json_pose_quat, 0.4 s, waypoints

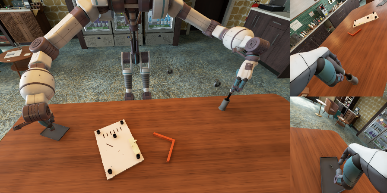R 614 -521 811, 0 1 -100, -84 -54 -1, 6, tips 24 39 133, 26 77 136, 8 54 93. L 504 632 960, -2 4 -100, -87 50 3, 13, tips 24 -39 153, 33 -82 155, 8 -65 150. Base. Camera 1112 38 1487, -73 3 -68, 5 100 -2
{"right": {"position": [0.614, -0.521, 0.811], "rotation": [0.007, -0.879, 0.478, 0.002], "gripper": 0.006, "thumb": [0.024, 0.039, 0.133], "index": [0.026, 0.077, 0.136], "middle": [0.008, 0.054, 0.093]}, "left": {"position": [0.504, 0.632, 0.960], "rotation": [0.003, -0.500, 0.866, 0.020], "gripper": 0.013, "thumb": [0.024, -0.039, 0.153], "index": [0.033, -0.082, 0.155], "middle": [0.008, -0.065, 0.150]}, "base": [0.000, 0.000, 0.000]}

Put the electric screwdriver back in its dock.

{"right": {"position": [0.614, -0.522, 0.811], "rotation": [0.008, -0.879, 0.477, 0.001], "gripper": 0.007, "middle": [0.009, 0.054, 0.093]}, "left": {"position": [0.504, 0.631, 0.909], "rotation": [0.004, -0.500, 0.866, 0.020], "gripper": 0.000, "thumb": [0.025, -0.072, 0.140], "index": [0.030, -0.057, 0.147], "middle": [0.007, -0.058, 0.146]}}
